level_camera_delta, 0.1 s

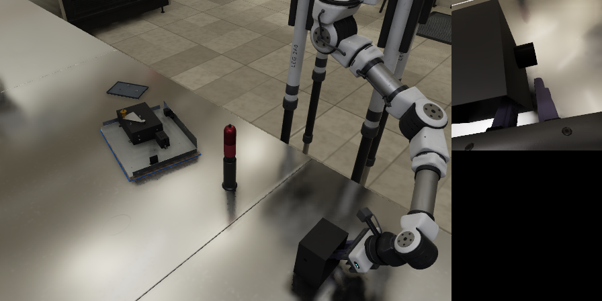R 274 821 585, -52 70 49, 68 0 73, 22. Base. Camera 856, 0 64 77, 100 0 0

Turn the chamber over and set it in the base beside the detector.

R498502501 B500500500
